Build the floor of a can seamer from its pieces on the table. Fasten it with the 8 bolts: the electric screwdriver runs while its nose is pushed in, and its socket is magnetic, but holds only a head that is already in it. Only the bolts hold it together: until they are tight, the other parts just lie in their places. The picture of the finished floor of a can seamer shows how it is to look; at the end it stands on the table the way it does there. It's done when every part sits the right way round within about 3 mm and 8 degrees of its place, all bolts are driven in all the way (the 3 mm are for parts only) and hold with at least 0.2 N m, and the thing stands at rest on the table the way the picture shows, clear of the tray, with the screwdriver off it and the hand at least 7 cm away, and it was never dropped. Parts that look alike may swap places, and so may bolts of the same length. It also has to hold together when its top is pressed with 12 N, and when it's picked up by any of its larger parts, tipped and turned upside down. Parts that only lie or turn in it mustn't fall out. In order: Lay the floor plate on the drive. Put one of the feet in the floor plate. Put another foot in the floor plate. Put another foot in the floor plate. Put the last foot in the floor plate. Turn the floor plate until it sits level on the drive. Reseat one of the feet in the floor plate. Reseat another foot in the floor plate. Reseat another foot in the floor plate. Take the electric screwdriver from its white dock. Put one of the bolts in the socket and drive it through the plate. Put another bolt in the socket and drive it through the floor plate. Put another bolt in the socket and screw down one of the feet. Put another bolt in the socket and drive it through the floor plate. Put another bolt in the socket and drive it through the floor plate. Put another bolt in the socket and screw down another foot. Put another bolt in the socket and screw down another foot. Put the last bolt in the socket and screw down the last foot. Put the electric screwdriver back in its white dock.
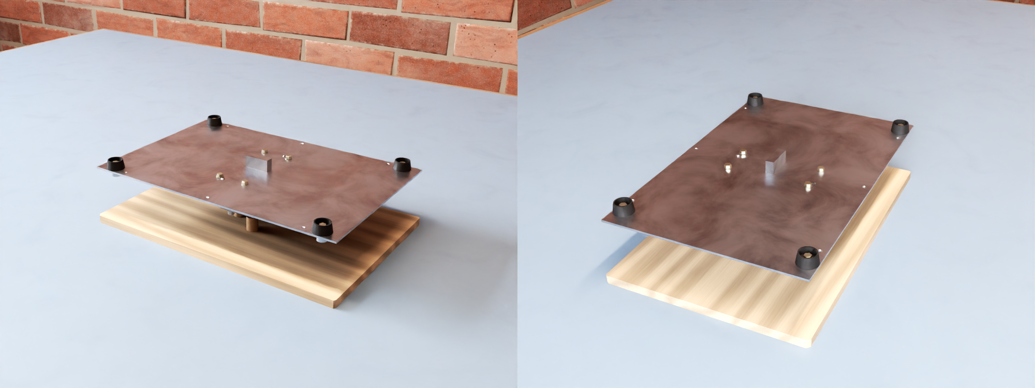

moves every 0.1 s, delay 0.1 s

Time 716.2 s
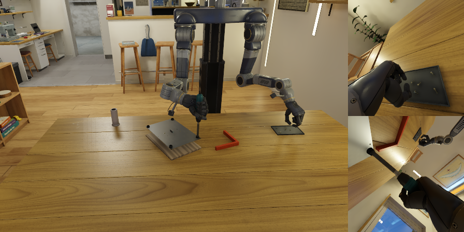C527 R532618485530511405593520532000t535564603i520538568m505536568r491532565l478530563e510620596 L662663539501600498455502589002t518466606i518441608m507456574r490460566l479461559e618624633

hold
hold
hold
hold
Rl499510484
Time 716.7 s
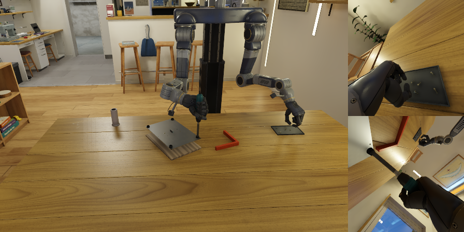C527 R532618485530511405593520532000t535564603i520538568m505536568r491532565l478530563e510620596 L662663539501600498455502589002t518466606i518441608m507456574r490460566l479461559e618624633

hold
hold
hold
hold
hold
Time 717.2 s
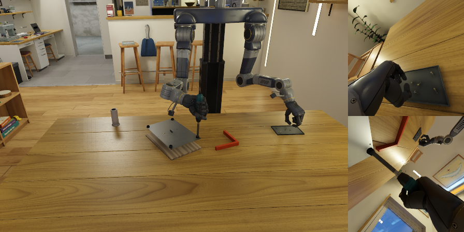C527 R532618485530511405593520532000t535564603i520538568m505536568r491532565l478530562e510620596 L662663539501600498455502589002t518466606i518441608m507456574r490460566l479461559e618624633

Rm501507489
hold
Rr499510484
hold
Ri500507488
Rm500507489l499511485
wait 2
Rr499510485
hold
Rl500511485
Rl499511485
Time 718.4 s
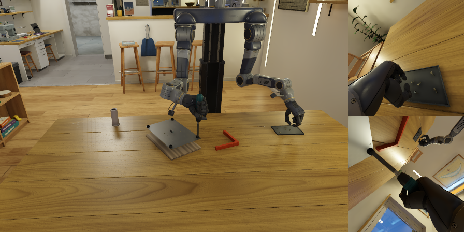C527 R532618485530511405593520532000t535564603i520538568m506536569r491532565l479530563e510620596 L662663539501600498455502589002t518466606i518441608m507456574r490460566l479461559e618624633

Ri501506488m500507489
Rl499511485
hold
hold
hold
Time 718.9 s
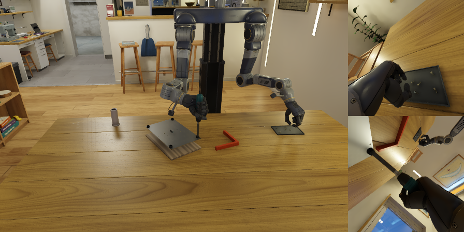C527 R532618485530511405593520532000t535564603i520538568m506536569r491532565l479530563e510620596 L662663539501600498455502589002t518466606i518441608m507456574r490460566l479461559e618624633

hold
hold
hold
Rm499507489
hold
